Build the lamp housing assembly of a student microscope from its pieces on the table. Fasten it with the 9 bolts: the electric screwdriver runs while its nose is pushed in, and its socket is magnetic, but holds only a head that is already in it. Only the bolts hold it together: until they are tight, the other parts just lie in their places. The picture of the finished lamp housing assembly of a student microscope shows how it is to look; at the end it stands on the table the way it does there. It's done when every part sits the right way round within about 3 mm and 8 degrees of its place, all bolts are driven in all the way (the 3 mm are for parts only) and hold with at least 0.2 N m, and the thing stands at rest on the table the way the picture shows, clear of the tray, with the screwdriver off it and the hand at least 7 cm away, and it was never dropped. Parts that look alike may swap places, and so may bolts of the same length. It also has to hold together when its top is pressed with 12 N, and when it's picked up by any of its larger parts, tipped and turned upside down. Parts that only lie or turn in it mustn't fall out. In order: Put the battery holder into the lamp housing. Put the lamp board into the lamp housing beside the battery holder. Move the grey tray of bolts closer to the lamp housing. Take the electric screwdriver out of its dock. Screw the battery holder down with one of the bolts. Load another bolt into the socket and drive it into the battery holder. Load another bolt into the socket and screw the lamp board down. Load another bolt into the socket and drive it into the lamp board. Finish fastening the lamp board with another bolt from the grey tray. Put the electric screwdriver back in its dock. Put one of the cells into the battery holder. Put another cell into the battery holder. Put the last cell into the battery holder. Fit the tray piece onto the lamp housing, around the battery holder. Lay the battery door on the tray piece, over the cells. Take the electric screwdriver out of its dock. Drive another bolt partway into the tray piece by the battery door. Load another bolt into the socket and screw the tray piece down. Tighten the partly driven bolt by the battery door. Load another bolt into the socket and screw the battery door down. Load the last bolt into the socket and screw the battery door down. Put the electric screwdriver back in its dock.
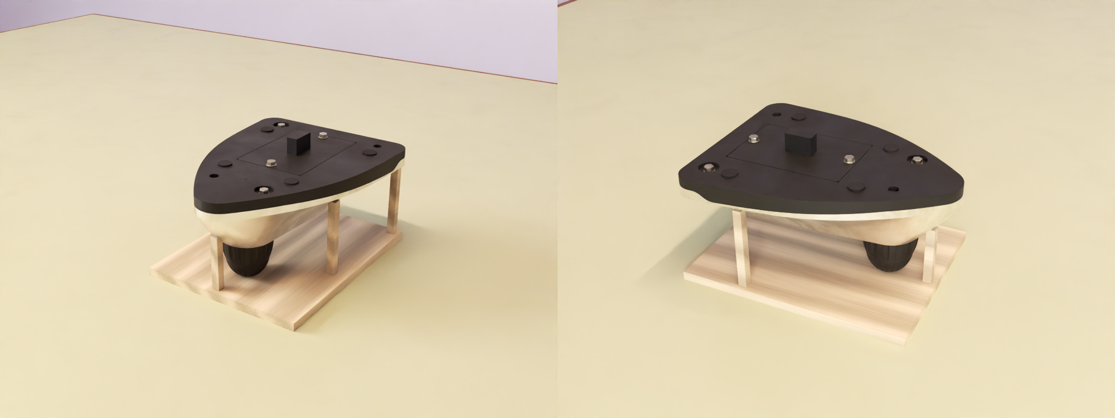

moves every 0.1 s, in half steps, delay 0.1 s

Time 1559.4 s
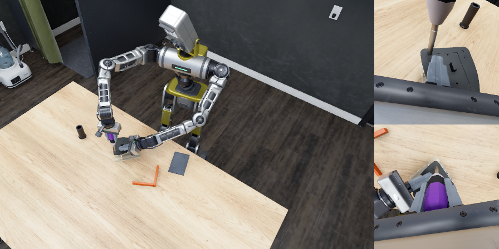C550 R409816483500600500402500518032e400749554 L415842486414550508510500600000e526802513

R500500500 L498508500
L498508500
R500498500
R500496500 L502510500
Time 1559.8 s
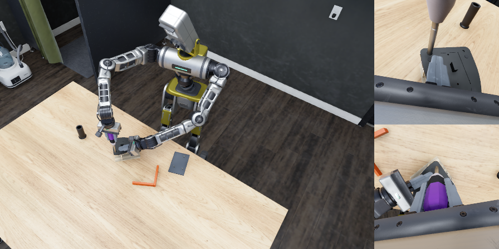C550 R409816483500600499402500518032e400750553 L415843486413549508510500600000e525802514

R500492500
R500488500
R500482498
R500482500
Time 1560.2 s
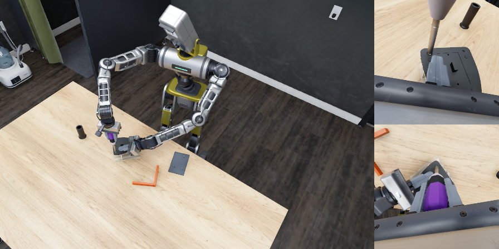C550 R409814483500600499402501518032e400749554 L415843486413549508510500600000e525802514

R500482500
R498482500 L504508500
R500486498 L504504500
R500492498 L506496500
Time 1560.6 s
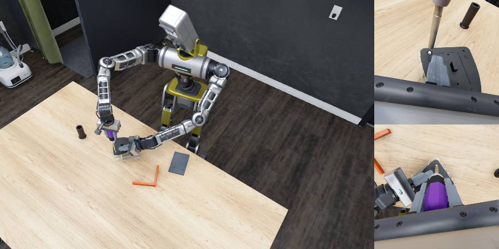C550 R409811483500600499402501518032e400748554 L415843486413549508510500600000e525802514

L508486498
L514474497498502498500
L520470497496502496500e529484477
L536478493492504492500
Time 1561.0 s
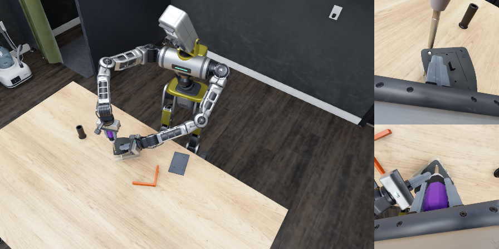C550 R409810482500600499402501518032e400747554 L417839486414550508510501599000e529802512

L554490488487508485500
R502498502 L573506483481514477500
R504494502 L591516480477518473500
R514484503 L601520478475520469500e565472467
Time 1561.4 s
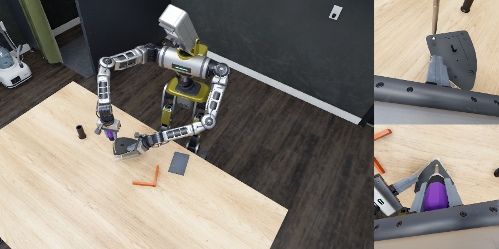C550 R409811483500600499402501518032e400747554 L428838484421560508517509598000e539798505

R528472507 L605522478475524467500
R550462510 L605522476477526467500
R571458513 L605524476477526467514
R589462514 L605522476479528467508e545468482
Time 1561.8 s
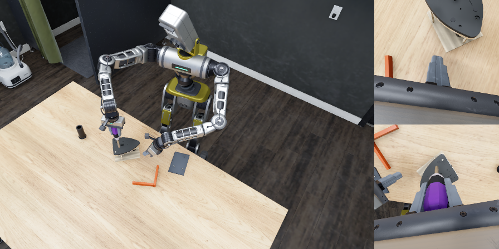C550 R418804484500600499402500518032e400744555 L454843478441581506539522589000e552792499

R597472516 L605520474483528467500
R601488518 L605520474485530467497
R601500518e525486479 L607522476485530465500
R591512516 L607522476487530465500
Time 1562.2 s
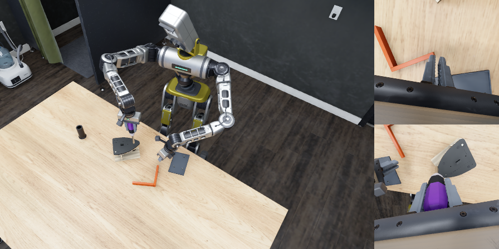C550 R439800488500600499402500518032e403740552 L477848472465594504563520575008e562786496

R577522513 L607520478489532466497
R558526510 L597518480493530468500
R538520506 L587516480495526470507e518482495
R518510503500500498500 L567512483495520476500
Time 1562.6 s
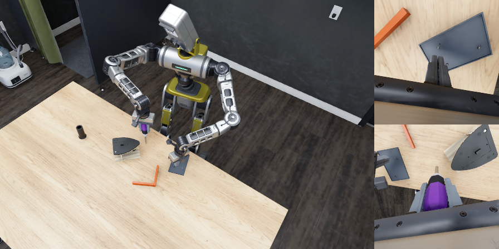C550 R454805491500600500402500518032e409740547 L500853468490599502582507557001e569782496

R506502502e504496500 L544506488497512486500
L522504495500506492500
hold
R498498500 L500500500
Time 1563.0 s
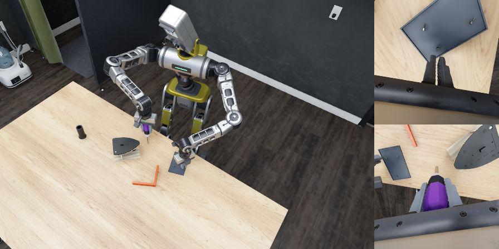C550 R456806492501600500402501518032e410740546 L509854466500600501587500550006e572780495

hold
hold
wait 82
L500502502
L498508504498502500500
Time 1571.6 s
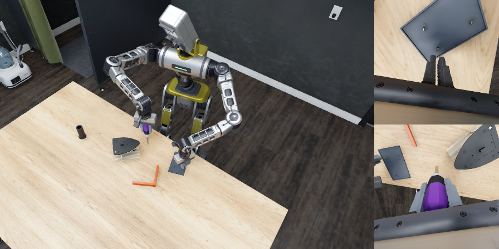C550 R456806491501600500402501518032e410740547 L508854466500600501587500550006e571780495

L496516508498506500505
L493524512500508500500
L493530514500510500500
L493530514500508498500
